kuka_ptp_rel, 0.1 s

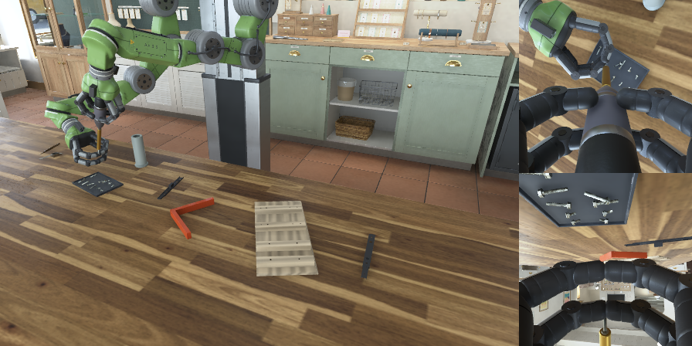R joints 26 -6 46 45 101 -120 -149, 518 -167 83, 22 85 -48, -97 26 0, 0, tips 18 -6 130, 18 6 130, -18 6 130, -18 -6 130. L joints -20 18 73 15 74 -129 0, 542 -93 246, -13 -43 -89, -30 87 -38, 13, tips 19 15 129, 18 -14 129, -18 -12 130, -18 14 130. Torso joints 714. Base. Camera 1277 779 589, -80 -39 -46, -43 90 -1

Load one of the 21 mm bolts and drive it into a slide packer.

L: GRIP(0.0)
